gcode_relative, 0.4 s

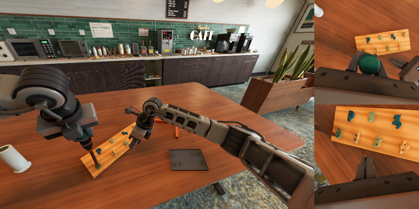R 465 32 51, 0 45 -89, 91 -37 -19, 2. L 419 170 183, 38 13 -92, 34 -94 1, 32. Base. Head -10 31. Camera 129 -16 446, 85 -15 -51, -18 -98 0

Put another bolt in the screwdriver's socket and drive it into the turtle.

T1 G91 G1 X28.8 Y64.0 Z-5.1 A5.0 B-11.9 C18.2 S4.9
T2 G91 G1 X0.0 Y0.0 Z0.0 A0.0 B0.0 C0.0 S22.5
